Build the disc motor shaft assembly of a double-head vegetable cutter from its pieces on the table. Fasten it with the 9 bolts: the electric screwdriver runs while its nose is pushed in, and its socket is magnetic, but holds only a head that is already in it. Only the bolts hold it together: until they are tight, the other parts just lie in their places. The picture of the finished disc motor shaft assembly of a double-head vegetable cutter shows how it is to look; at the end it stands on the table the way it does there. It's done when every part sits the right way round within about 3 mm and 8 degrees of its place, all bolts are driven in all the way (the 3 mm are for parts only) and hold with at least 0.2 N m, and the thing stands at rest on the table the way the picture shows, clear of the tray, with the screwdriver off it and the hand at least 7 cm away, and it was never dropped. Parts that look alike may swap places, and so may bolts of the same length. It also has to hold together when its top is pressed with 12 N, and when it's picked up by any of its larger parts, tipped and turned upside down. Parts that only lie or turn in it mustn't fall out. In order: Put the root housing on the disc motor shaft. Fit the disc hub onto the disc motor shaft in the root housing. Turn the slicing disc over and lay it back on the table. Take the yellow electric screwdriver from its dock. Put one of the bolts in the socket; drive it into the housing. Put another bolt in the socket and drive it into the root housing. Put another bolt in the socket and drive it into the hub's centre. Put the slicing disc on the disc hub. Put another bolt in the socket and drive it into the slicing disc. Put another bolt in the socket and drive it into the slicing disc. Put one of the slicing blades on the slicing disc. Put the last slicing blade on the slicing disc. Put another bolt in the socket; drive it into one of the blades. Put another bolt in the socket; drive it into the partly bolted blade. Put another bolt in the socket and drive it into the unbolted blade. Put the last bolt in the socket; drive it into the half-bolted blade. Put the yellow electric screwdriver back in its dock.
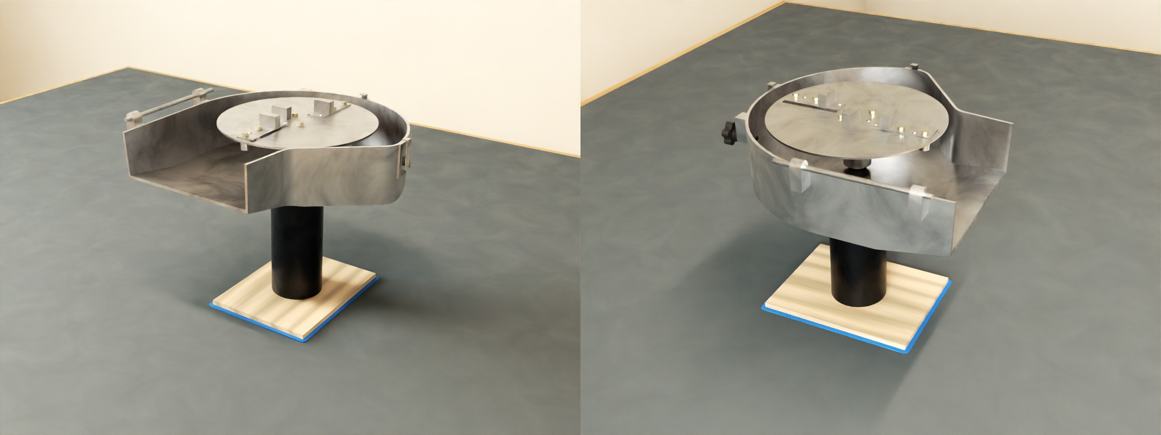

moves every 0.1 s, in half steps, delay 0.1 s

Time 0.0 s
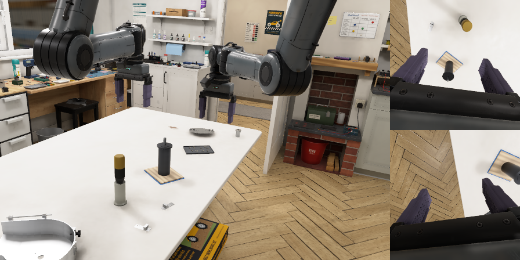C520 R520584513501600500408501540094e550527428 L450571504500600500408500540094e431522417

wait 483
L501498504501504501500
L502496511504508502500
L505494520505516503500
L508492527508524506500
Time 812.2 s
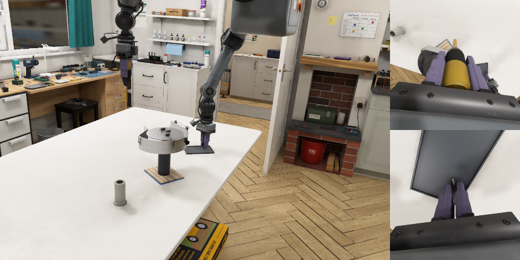C520 R518661641501600500425500566010e546521654 L429562579500600500516500599036e446466513

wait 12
R499502499
R499502499499498501500
R497504497
R496506498500498500500
R495508497
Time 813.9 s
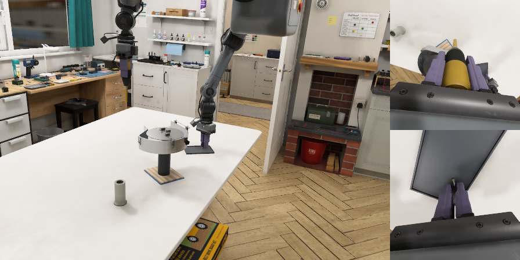C520 R518661641500600500424500565010e546522654 L429562579500600500516500599036e446466513

R497508500
R500506500
R500504500
hold
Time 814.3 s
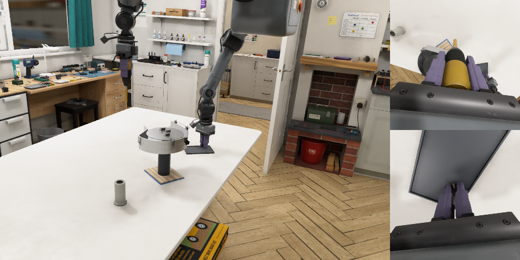C520 R517663640500600500424500565010e545523652 L429562579500600500516500599036e446466513

hold
hold
hold
hold
hold
R500502500
R500500500
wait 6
R500498500
hold
R499498501
hold
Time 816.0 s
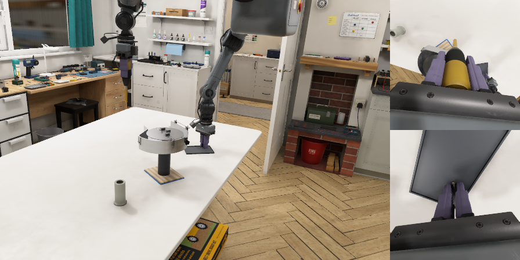C520 R517662640500600500424500565010e545523652 L429562579500600500516500599036e446466513

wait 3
R500500500500500500497
hold
hold
R500500500500500500508
hold
R499500501500500500497
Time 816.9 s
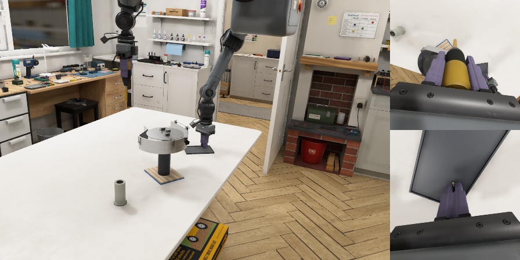C520 R517662640500600500424500565004e545523653 L429562579500600500516500599036e446466513

R499502501
R500506500
R501508499
hold
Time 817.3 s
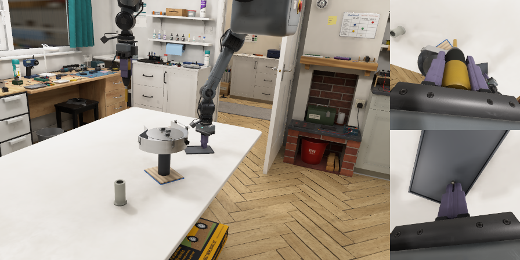C520 R517662640500600500424500565002e545523652 L429562579500600500516500599036e446466513

hold
R501508499500500500508
hold
hold
R501506499501500499500
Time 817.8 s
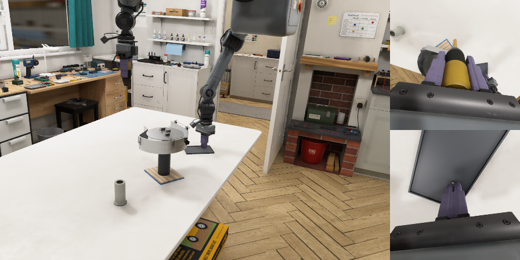C520 R517662640500600499424500565001e545523652 L429562579500600500516500599036e446466513

hold
R501506499501500499508
R500506497500500500500
hold
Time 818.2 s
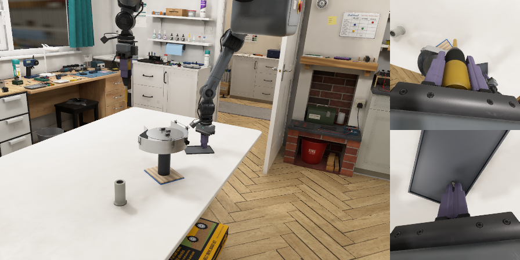C520 R517663640500600500424500565002e545523652 L429562579500600500516500599036e446466513

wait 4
R501506499500500500492
R501498499
R499490499
R493472495499500501500
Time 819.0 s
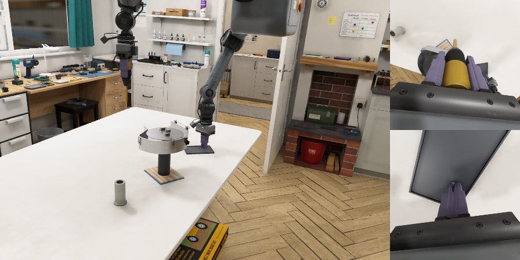C520 R518662640500600500424500565002e545523653 L429562579500600500516500599036e446466513

R485456492494500505500
R471444483487500509500
R459436475482500513500
R448432466478498517500
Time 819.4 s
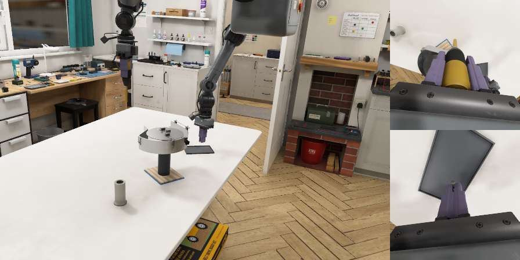C520 R513651637495600493424500565002e547516658 L429562579500600500516500599036e446466513

R440434460475498520500
R437434457473500521500
R436432455472500523500
R436430458472498523500
